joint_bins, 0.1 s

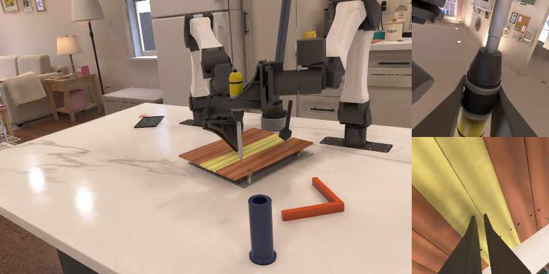R joints 49 23 95 37 96 75, 346 65 56, 36 25 -90, 39 83 39, 9. L joints 4 -4 136 -42 30 1, 430 125 208, 43 -90 1, 90 43 0, 32. Camera 1110 585 411, -73 -60 -32, -61 79 -10

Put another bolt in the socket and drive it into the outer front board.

128 127 129 127 128 128 32 128 129 128 128 128 128 90
